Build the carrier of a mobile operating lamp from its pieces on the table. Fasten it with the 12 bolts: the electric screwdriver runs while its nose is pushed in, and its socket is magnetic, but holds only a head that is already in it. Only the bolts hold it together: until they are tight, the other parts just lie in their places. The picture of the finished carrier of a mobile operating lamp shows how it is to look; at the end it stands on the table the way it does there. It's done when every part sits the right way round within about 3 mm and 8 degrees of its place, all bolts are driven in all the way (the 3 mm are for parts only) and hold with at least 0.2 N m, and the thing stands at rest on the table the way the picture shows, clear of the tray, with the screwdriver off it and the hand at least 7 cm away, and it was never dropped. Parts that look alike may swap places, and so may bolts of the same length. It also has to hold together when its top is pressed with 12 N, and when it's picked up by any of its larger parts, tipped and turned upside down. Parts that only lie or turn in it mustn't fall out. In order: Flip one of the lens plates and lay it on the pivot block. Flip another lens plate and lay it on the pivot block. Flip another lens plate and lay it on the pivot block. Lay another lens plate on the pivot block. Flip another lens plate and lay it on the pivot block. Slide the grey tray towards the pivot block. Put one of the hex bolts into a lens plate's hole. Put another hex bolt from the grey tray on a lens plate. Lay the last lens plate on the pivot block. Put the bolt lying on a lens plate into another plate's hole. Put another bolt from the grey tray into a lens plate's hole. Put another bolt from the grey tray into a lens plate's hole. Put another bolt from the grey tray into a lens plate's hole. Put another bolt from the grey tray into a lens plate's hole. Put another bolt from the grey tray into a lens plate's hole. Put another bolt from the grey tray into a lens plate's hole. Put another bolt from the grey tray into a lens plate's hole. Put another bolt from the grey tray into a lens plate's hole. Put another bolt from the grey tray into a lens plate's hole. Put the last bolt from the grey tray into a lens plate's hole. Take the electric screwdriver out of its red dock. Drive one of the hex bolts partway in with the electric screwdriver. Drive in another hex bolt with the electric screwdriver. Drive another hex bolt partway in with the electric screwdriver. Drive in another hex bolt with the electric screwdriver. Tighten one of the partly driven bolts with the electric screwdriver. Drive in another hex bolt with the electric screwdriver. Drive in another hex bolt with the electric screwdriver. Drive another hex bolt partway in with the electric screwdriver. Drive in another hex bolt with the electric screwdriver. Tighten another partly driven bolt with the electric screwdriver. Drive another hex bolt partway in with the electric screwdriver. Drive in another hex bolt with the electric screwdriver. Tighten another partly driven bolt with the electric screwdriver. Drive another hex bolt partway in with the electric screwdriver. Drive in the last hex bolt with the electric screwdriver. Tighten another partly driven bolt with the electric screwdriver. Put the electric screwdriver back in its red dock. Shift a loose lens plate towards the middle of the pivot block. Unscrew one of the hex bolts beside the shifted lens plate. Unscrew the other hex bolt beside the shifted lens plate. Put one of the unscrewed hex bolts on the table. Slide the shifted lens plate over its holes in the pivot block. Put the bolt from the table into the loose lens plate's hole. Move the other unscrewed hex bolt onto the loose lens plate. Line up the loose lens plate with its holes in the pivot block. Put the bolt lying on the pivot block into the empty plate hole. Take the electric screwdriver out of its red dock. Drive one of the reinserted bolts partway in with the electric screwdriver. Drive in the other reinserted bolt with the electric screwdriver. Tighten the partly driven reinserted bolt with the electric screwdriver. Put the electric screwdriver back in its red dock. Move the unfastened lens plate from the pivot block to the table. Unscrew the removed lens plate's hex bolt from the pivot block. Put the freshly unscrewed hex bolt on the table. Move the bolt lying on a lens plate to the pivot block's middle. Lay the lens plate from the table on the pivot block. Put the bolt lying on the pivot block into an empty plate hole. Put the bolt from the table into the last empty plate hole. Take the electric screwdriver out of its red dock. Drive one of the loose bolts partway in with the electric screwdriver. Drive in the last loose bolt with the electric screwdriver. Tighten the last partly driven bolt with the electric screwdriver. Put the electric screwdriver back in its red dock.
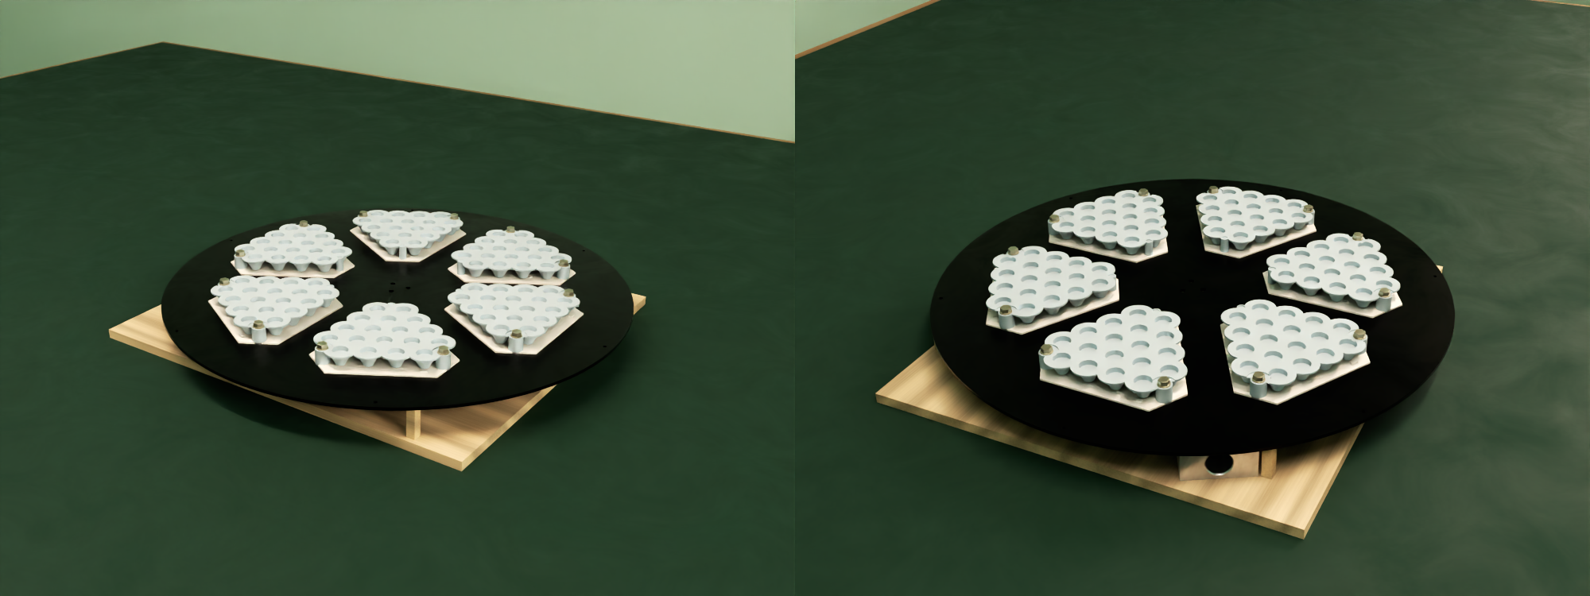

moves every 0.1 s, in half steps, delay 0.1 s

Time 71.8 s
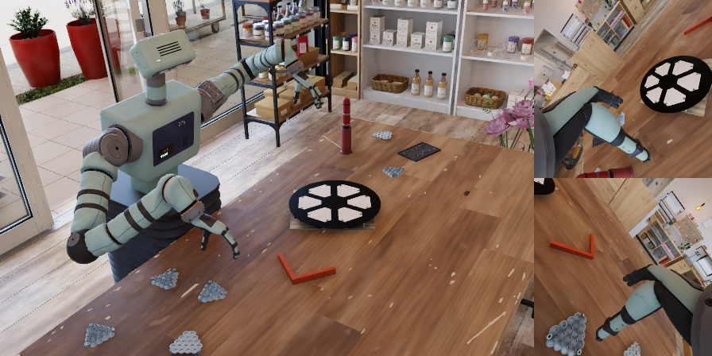C529 R451717545503600498590497456081t513490603i518589604m503590605e364706543 L526680705499600501420499560081t513510603i518411604m503411605e470668776

hold
hold
hold
hold
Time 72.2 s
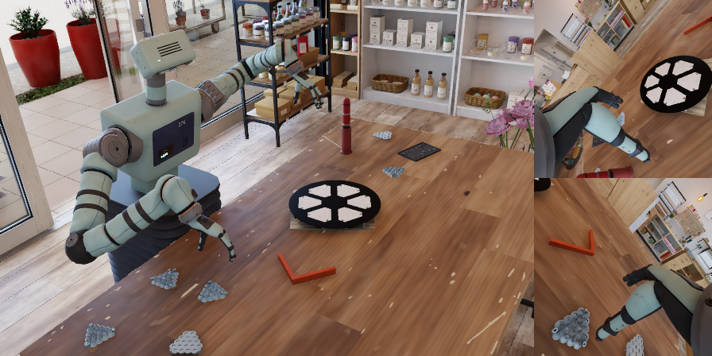C529 R450717544502600500589498455081t513490603i518589604m503590605e363706543 L526680705499600502420499560081t513510603i518411604m503411605e470668776

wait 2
L499498499
L500500494499500501500e507506496
Re503500500 L502502490496500501500e514514492
L504506482494502503500e521520490
